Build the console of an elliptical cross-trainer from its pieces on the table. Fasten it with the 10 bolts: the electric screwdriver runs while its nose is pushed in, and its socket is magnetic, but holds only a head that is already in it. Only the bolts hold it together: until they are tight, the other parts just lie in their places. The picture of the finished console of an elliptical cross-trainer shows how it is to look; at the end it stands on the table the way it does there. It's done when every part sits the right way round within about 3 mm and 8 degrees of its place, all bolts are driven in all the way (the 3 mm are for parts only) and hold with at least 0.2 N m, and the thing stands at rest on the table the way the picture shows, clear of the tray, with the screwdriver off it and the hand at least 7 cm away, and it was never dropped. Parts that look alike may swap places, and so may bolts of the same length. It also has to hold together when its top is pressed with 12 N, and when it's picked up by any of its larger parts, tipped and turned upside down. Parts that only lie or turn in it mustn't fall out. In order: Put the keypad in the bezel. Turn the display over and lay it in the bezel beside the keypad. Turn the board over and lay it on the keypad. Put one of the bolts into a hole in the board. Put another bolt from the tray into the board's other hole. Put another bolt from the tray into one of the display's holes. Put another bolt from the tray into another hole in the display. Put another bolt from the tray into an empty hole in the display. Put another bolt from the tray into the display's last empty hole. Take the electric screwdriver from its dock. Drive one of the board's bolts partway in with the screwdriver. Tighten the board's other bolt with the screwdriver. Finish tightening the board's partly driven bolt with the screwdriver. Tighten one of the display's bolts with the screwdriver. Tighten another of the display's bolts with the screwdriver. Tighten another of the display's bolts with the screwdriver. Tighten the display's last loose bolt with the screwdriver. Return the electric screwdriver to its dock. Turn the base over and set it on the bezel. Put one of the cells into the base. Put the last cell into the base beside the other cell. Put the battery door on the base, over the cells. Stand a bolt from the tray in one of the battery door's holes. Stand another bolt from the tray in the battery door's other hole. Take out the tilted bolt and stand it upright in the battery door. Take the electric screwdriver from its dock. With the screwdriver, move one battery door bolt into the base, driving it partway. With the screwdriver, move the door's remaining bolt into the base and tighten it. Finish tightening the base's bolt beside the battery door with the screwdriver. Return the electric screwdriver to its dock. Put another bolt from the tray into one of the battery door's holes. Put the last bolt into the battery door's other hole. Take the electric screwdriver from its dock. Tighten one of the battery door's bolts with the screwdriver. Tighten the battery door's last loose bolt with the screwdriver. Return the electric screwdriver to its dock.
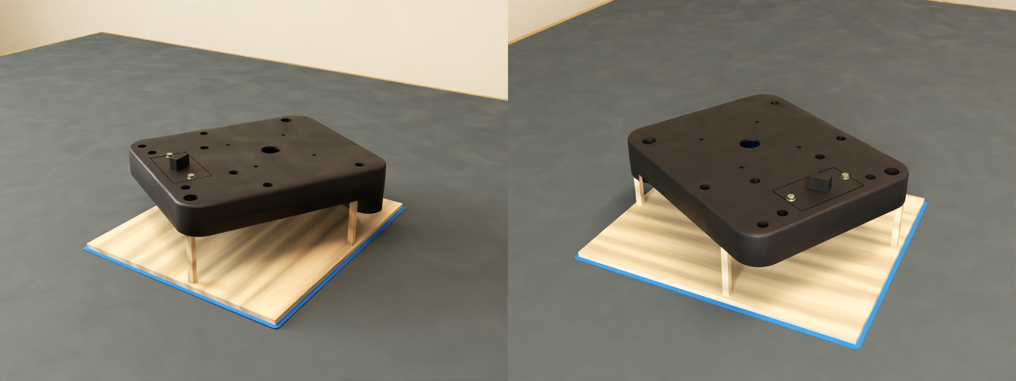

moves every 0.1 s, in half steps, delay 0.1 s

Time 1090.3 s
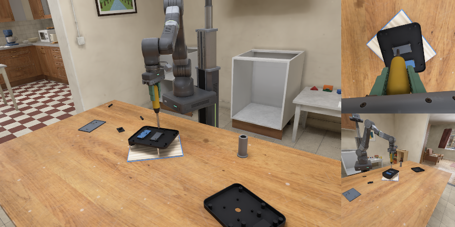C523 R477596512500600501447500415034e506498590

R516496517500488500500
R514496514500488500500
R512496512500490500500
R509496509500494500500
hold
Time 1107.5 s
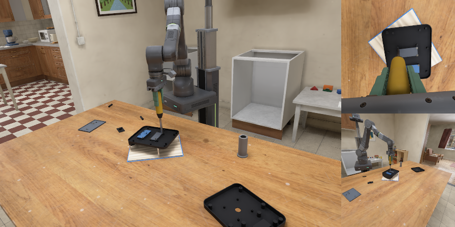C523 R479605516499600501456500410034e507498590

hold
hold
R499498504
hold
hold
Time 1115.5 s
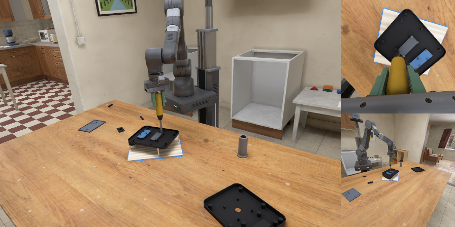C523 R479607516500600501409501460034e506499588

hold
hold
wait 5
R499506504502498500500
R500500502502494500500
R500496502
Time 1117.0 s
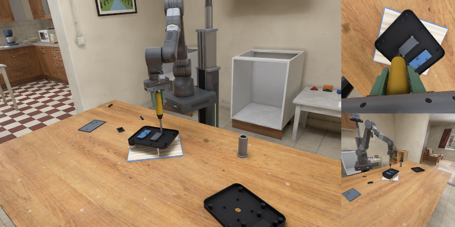C523 R479606516500600501410501457034e506499589

R497492504
R497490504
R500488502
R500486502
R502482502
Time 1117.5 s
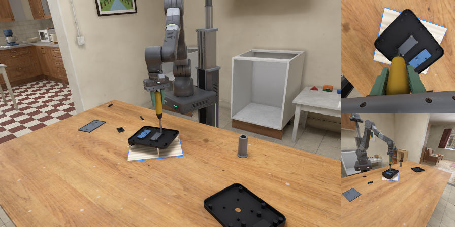C523 R479605516500600502410501457034e506499589

R502476502
R502474502
R502474500
R502476498
R502482498
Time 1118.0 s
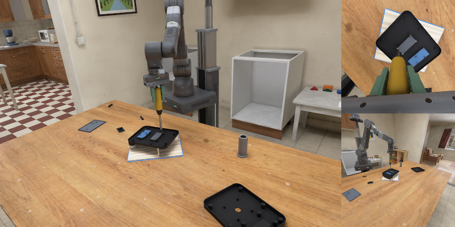C523 R479599515500600501410500457034e507497591

R502488498
hold
hold
R500496502
hold
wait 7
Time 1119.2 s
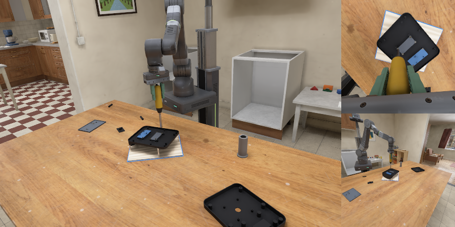C523 R479597515500600502410500457034e507497592

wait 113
R500496502500496500500
R500492502500486500500
R500490502500476500500
R499490504500470500500
R497490508500466500500
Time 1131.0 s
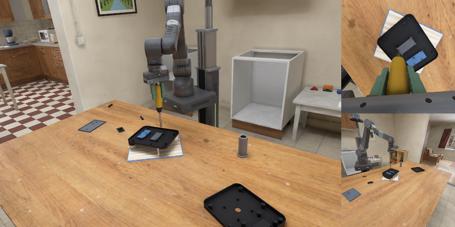C523 R479596514500600502416501445034e507497592

R495492509500466500500
R493494509500466500500
R491496509500464500500
R488496510500466502500
R488494510500466502500
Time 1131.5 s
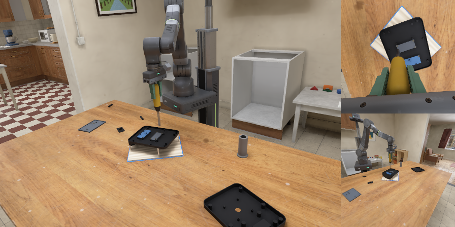C523 R477596516499600501439500420034e507496593

R490494511500468500500
R491498509500474500500
R493498507500480500500
R497498506500488500500
R499496504500492500500
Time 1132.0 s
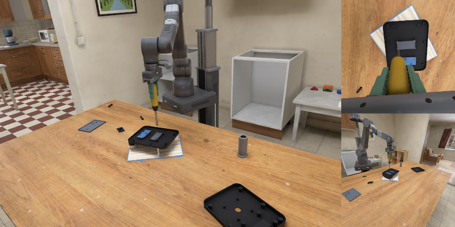C523 R474595518498600501461500408034e506496595

hold
hold
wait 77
R499498504
R493504505
R489510506
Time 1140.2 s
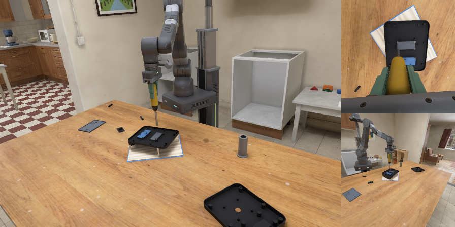C523 R474596518498600501463500407034e506496595

R493516505
R499518504
R502518502
R500518502
R500516502
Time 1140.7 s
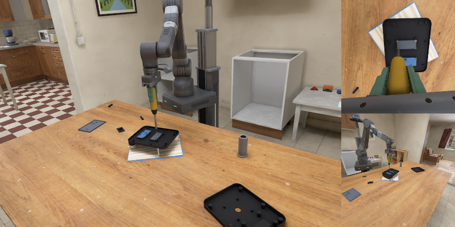C523 R473601518498600501463500407034e505497593

R500510502
hold
R499498504
hold
hold
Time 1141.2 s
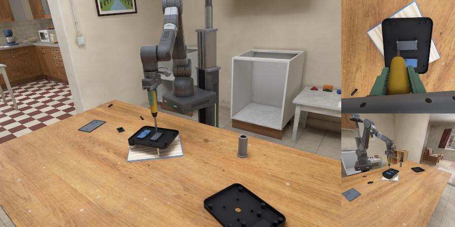C523 R473604518498600501463500407034e504498591

R502496502
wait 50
R500500502
R500506502
R502506502
hold
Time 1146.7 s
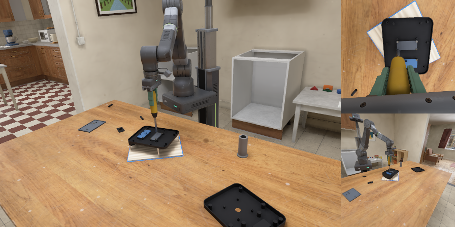C523 R473605518498600501463500407034e504498591

R500502502
hold
hold
hold
hold
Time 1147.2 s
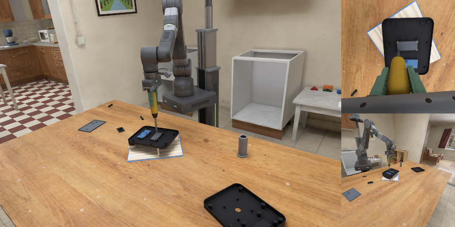C523 R473605518498600501463501407034e504498591

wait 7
R500500502500510502500
R498500502500526502500
R498500502500534500500
R496500501500536500500
R498500502500536502500
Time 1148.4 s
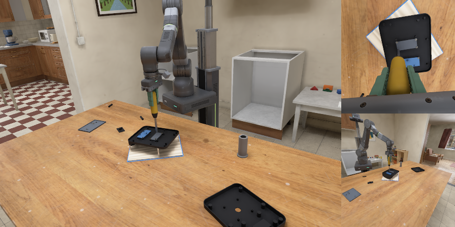C523 R473605518499600502449501414034e504498590

R498500502500536502500
R498500502500536502500
R496500501500536502500
R498500502500536502500
R498500502500536502500
